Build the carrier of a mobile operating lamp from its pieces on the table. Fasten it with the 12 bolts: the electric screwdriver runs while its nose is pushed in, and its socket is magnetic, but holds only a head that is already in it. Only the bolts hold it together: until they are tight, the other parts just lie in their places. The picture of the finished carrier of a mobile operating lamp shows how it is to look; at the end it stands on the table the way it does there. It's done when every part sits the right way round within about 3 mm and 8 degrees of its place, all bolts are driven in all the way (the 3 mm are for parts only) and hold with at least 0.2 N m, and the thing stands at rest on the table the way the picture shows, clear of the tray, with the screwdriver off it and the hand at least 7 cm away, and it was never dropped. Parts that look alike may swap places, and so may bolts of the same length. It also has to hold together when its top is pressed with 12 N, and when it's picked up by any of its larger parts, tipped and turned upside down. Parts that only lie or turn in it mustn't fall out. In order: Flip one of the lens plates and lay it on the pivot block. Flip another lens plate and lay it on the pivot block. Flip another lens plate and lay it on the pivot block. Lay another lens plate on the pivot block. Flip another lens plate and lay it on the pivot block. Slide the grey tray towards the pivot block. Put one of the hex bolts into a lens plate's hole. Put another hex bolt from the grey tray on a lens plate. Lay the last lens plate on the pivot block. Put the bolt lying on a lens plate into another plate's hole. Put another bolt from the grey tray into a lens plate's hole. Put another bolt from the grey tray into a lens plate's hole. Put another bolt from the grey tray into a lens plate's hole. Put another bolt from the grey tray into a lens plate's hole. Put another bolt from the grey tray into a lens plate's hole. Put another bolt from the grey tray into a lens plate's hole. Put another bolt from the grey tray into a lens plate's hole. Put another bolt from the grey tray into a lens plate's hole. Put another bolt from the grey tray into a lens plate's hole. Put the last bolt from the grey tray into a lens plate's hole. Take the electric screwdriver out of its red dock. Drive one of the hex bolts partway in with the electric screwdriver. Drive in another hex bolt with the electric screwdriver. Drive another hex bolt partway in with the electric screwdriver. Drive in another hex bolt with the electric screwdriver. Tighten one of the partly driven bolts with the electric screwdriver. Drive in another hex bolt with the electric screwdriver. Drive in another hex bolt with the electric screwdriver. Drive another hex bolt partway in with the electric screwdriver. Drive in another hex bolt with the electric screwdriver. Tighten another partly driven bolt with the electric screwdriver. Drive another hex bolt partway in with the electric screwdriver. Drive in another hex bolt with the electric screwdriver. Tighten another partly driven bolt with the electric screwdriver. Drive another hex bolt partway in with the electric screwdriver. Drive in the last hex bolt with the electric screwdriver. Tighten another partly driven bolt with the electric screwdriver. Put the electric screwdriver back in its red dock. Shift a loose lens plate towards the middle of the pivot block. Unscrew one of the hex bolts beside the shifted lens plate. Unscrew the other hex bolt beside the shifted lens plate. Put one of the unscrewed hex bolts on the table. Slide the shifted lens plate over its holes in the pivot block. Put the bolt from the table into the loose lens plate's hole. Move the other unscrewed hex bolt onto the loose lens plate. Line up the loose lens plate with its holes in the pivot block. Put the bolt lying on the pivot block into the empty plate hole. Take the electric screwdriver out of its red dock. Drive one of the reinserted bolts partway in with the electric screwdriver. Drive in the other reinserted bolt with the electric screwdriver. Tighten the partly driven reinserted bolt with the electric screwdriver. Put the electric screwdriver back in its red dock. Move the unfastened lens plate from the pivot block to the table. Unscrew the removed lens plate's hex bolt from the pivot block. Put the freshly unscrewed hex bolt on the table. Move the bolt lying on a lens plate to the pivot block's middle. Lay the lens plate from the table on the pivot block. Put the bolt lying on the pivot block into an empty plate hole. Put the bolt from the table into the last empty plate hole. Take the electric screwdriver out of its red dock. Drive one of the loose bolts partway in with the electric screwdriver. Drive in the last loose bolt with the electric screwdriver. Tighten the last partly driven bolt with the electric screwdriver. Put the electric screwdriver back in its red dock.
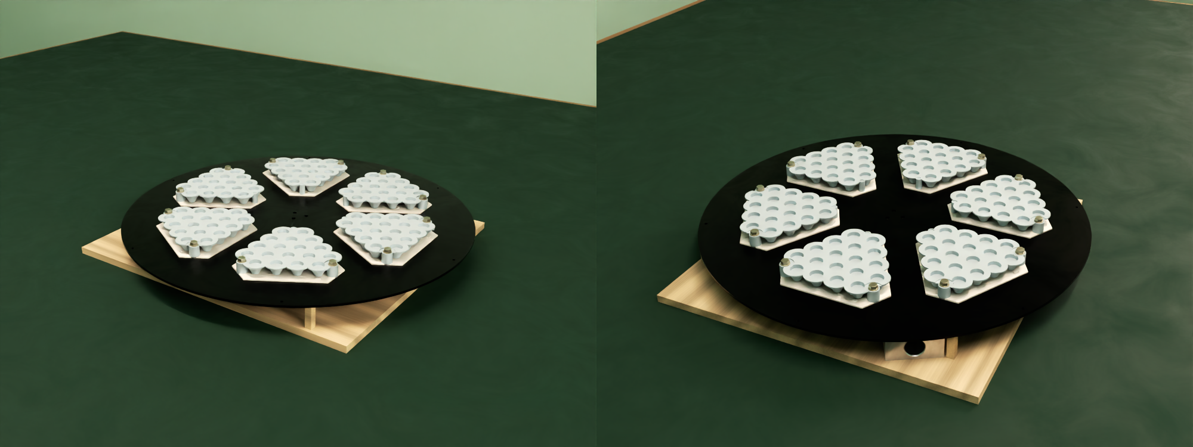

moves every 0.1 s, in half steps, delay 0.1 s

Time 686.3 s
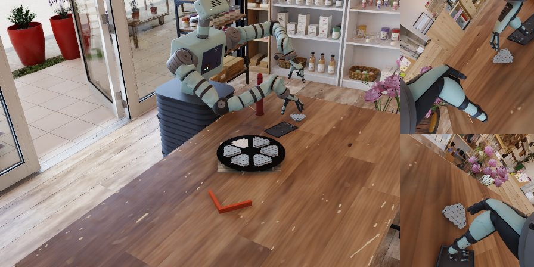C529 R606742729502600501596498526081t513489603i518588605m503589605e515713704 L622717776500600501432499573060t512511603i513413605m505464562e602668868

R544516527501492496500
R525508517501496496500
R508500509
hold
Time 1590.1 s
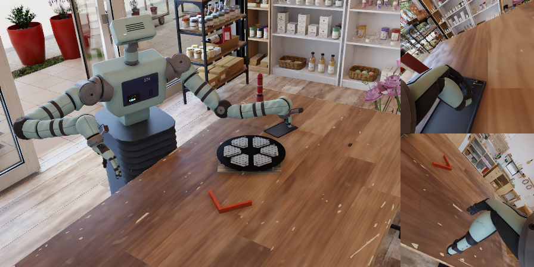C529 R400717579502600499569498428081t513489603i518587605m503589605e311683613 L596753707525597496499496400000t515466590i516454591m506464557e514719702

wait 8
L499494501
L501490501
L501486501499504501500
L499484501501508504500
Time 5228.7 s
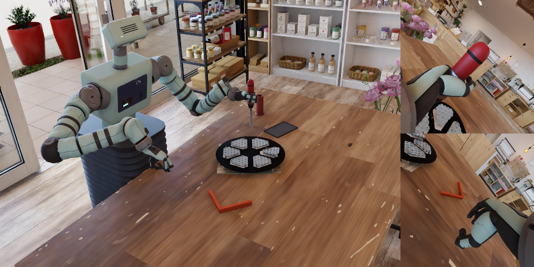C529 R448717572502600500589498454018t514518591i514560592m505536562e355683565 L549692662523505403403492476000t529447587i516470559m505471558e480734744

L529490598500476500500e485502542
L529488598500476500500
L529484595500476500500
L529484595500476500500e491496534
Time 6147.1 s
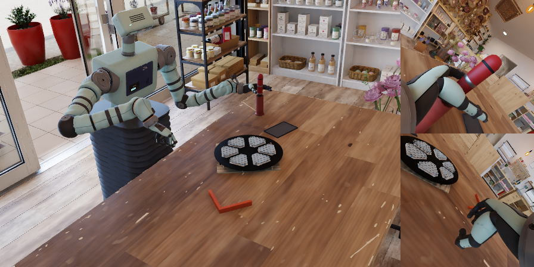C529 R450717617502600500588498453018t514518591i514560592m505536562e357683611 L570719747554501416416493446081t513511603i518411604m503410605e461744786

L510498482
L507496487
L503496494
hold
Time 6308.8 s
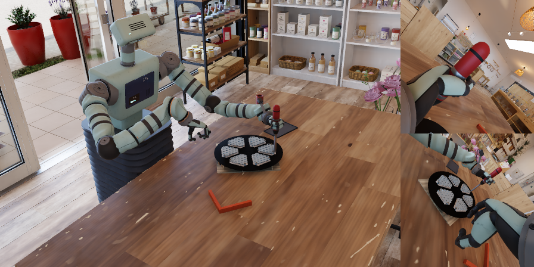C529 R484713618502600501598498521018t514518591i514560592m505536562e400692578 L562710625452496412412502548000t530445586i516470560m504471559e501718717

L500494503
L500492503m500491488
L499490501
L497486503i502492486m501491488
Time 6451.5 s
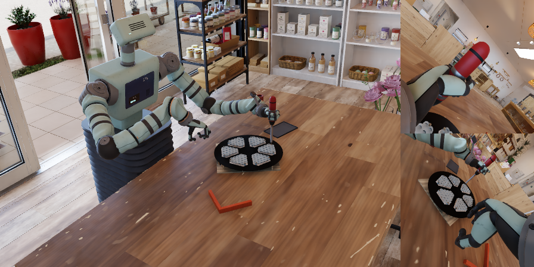C529 R484713618502600501598498521018t514518591i514560592m505536562e400692578 L563707641468497405405502532000t530445585i517470560m505471559e497727734

L467486529501508499500
L451488545500510500500
L443496556500512500500
L441498560500514500500
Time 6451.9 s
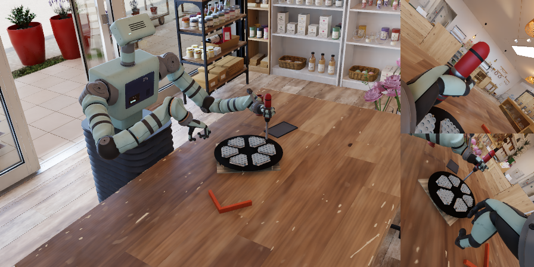C529 R484713618502600501598498521018t514518591i514560592m505536562e400692578 L555706648463497407407501537000t530445585i517470560m505471559e493730745

L441498557500516500500
L449500548500514500500
L460504534500512500500
L473506521
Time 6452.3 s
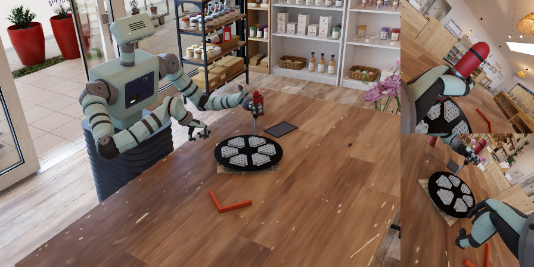C529 R484713618502600501598498521018t514518591i514560592m505536562e400692579 L543707660455497411411501545000t530445585i517470560m505471559e487733756

L487506510
L496502501
L497500500500502497500
hold
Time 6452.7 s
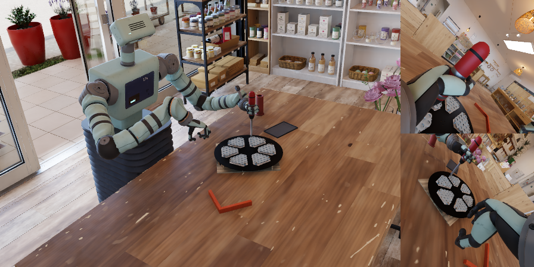C529 R484713618502600501598498521018t514518591i514560592m505536562e400692579 L541708661452497412412501548000t530445585i517470560m505471559e486734756

hold
hold
hold
hold
hold
Lt498497499
hold
hold
hold
hold
hold
hold
hold
hold
Lt498496498
hold
hold
Lt498496497
hold
hold
hold
hold
hold
hold
Lt499497498
hold
hold
Li501492486
hold
hold
hold
Lt498497499
hold
hold
hold
Li502492486
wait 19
Lt499497497
hold
hold
hold
hold
Lt499497499
hold
hold
hold
Lt498497499
hold
hold
hold
hold
hold
hold
hold
hold
hold
Lt498496498
hold
hold
hold
Lt499496497
hold
hold
hold
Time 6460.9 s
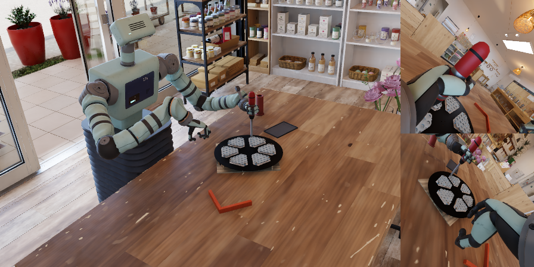C529 R484713618502600501598498521018t514518591i514560592m505536562e400692579 L541709661452497412412502548000t530445585i517470560m505471559e486734756

hold
Lt498497498
hold
hold
hold
hold
hold
hold
hold
hold
hold
hold
hold
Lt498497499
hold
hold
hold
hold
hold
hold
hold
hold
hold
hold
hold
hold
Li501492486
hold
Lt499497498
hold
hold
hold
hold
Li502492486
hold
hold
hold
hold
Lm500491489
Lt498497498
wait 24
L497494500500500500500
L496494501
hold
L496492504499500499500
L496490504496500499500
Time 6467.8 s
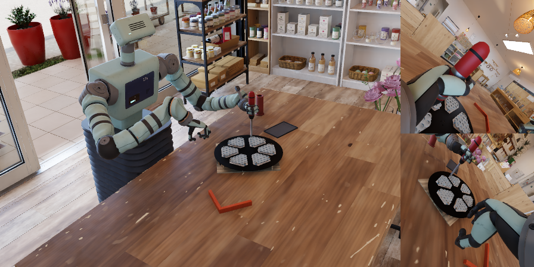C529 R484713618502600501598498521018t514518591i514560592m505536562e400692579 L541708662452496412412502548000t530445585i517470560m505471559e485734756

L496492504
L494494506499500499500
L494492503499500499500e494506491
hold
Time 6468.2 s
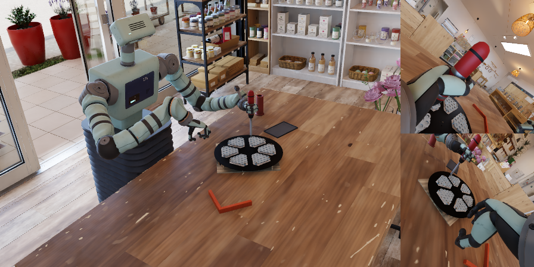C529 R484713618502600501598498521018t514518591i514560592m505536562e400692579 L540707662452494412412504548000t530445585i517470560m505471559e484735756

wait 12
Li501492486
hold
hold
hold
hold
hold
hold
hold
hold
Li502492486
hold
hold
hold
hold
Lm500491488
hold
hold
hold
hold
hold
hold
hold
hold
hold
hold
Lt499496498
hold
hold
hold
hold
hold
hold
hold
hold
hold
hold
Lt498497498
hold
hold
L497500500m501491489
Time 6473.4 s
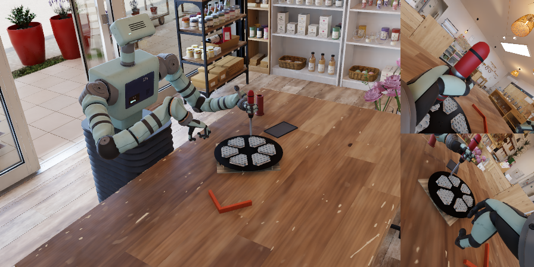C529 R484713618502600501598498521018t514518591i514560592m505536562e400692578 L540707662452494412412504548000t530445585i517470560m504471559e484735755

L497502500
L499502501
L497504503
L497504503
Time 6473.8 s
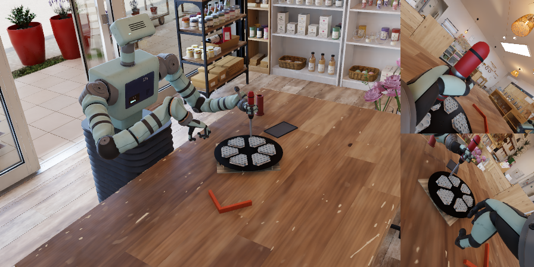C529 R484713618502600501598498521018t514518591i514560592m505536562e400692578 L540709662452494412412504548000t530445585i517470560m505471559e483736755

L497502500500500500500
L499502499
L497504500500500500500m500491489
L497508500
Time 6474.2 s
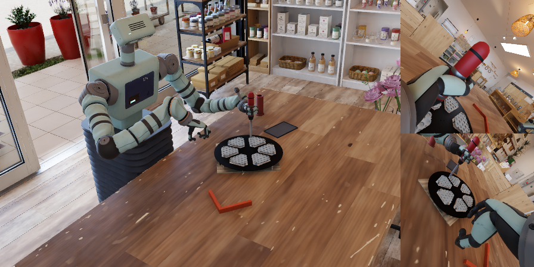C529 R484713618502600501598498521018t514518591i514560592m505536562e400692579 L540710662452494412412504548000t530445585i517470560m505471559e483736755

L497508500
L499508501499500501500m499491489
hold
hold
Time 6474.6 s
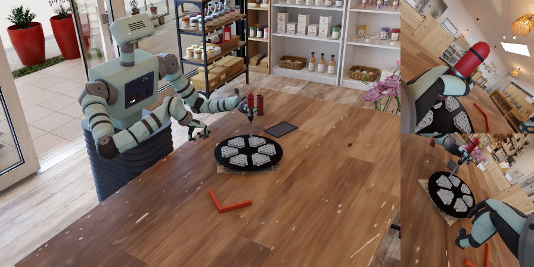C529 R484713618502600501598498521018t514518591i514560592m505536562e401692579 L540711662452494412412504547000t530445585i517470560m504470560e482736754

Lm500492488
hold
L500500500
L500496500
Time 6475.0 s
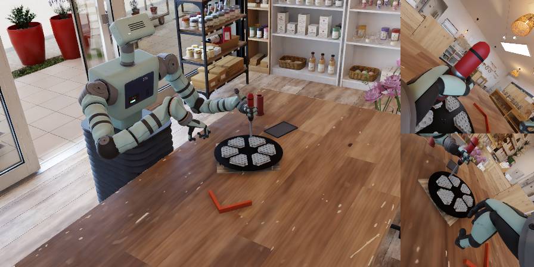C529 R484713618502600501598498521018t514518591i514560592m505536562e401692579 L540711662452494412412504548000t530445585i517470560m504471559e482736754

L499494501499500501500
L499490501500500500500
L499488501
L497484503
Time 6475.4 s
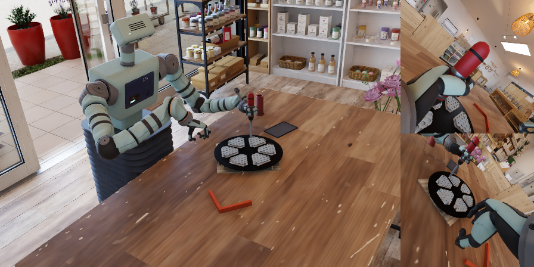C529 R484713618502600501598498521018t514518591i514560592m505536562e401692578 L540710662452494412412504548000t530445585i517470560m504471559e483736755

L497484503
L496484501
L496484501
L497488500m500492488
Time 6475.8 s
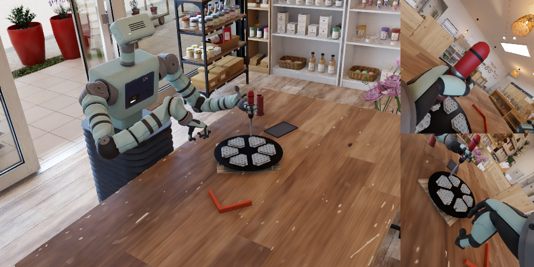C529 R484713618502600501598498521018t514518591i514560592m505536562e400692578 L540707663452494412412504548000t530445585i517470560m504471559e484735756

L499490499t499497498
hold
hold
hold
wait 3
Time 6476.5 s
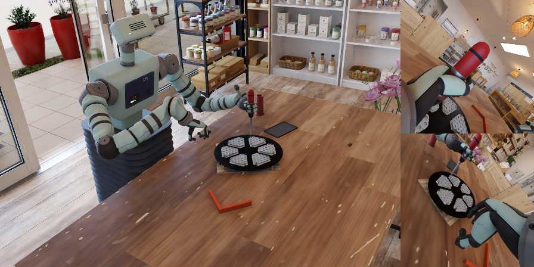C529 R484713618502600501598498521018t514518591i514560592m505536562e400692578 L540706662452494412412504548000t530445585i516470560m505471559e484735756

hold
hold
hold
hold
Lm501491488
hold
hold
Li501492486
hold
Lm500491488
hold
hold
hold
hold
Lm500491488
hold
hold
Lt498496499
hold
hold
hold
Lt498496497
hold
hold
hold
Li502492486
hold
hold
hold
Lm499491489
Lt498497498
hold
hold
hold
Lm501491488
Lt499497498
hold
hold
hold
hold
hold
hold
hold
hold
Lt498497499
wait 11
Lt499497498
Lm499491488
hold
hold
hold
Lm500491488
hold
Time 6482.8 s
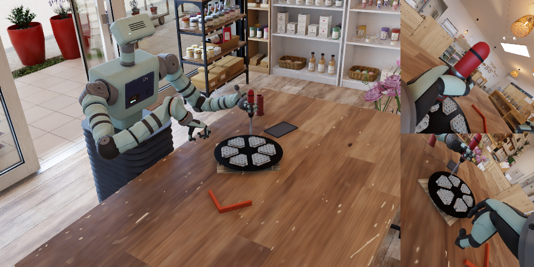C529 R484713618502600501598498521018t514518591i514560592m505536562e400692578 L540706662452494412412504548000t530445586i517470560m505471559e484735756

hold
Lm501491488
hold
hold
Lt498496498
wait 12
Lm500491488
hold
hold
hold
Lt498497497
Li501493485
hold
hold
Lm499491489
Lt499497499
Li502492486
hold
hold
Lm501491489
hold
hold
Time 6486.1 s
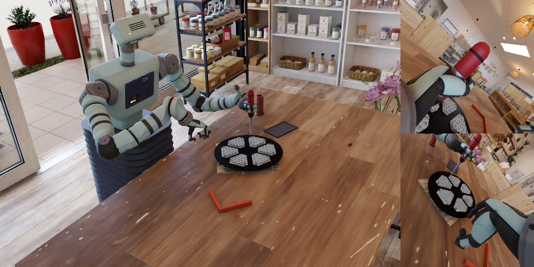C529 R484713618502600501598498521018t514518591i514560592m505536562e400692578 L540706662452494412412504548000t530445585i517470559m504471559e484735756

hold
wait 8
R493498496500502500500t499495500i499506500 L496494501
R487500487500508500500t499490502i499511502 L497490503
R476500473500514500500t499485507i499516508 L499480501
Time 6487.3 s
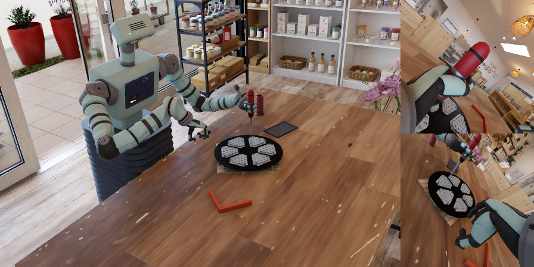C529 R483713618502600501598498519022t513516591i514563592m505536562e399692578 L540706663452494412412504548000t530445585i517470559m505471559e484735756

R464498457500522500500t499485512i499517513 L500464500t498496498
R452498446500528500500t501482511i500514511 L501454510501498499500
R444500437500532500500t502486506i500509504 L504450527501494499500
R443502436500534500500t500492501i500506499 L512456550500486500500i501492487
